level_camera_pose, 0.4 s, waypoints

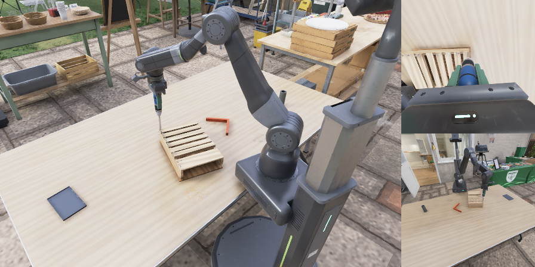R -199 655 1080, -1 100 -1, -44 0 90, 32. Base. Camera 1645, 0 61 79, 100 0 0
R450664520499600499456500590032 B500500500

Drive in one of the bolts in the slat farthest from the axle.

R450665520499600499456500590000 B500499500
